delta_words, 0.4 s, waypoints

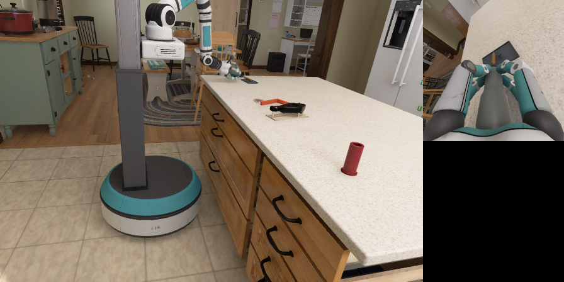R 201 370 1936, 86 38 34, -34 92 -17, 24, tips 0 -20 146, 20 -6 145, 12 17 146, -11 16 146, -18 -5 145. Base. Camera 1184, 3 41 91, 100 -6 0

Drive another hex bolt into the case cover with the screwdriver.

R left 1 down 3 close 15t502526483i461517463m476464465r527467463l534511473 B500500500
